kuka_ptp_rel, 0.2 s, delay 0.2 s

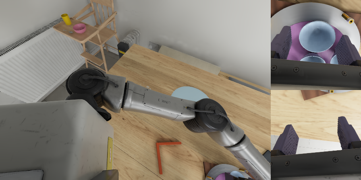R joints 69 67 -78 116 84 -75 -23, 454 -306 108, 7 20 -98, 95 -32 0, 76. L joints 79 -9 -94 49 -104 88 -46, 597 -87 61, 5 16 -99, 96 -27 0, 85. Torso joints 500. Base. Camera 165 66 632, 4 49 -87, 100 -8 0

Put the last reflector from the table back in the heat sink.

L: PTP_REL {A1 1.81, A2 3.45, A3 0.34, A4 12.51, A5 0.76, A6 1.17, A7 -2.28}
L: GRIP(87.5)
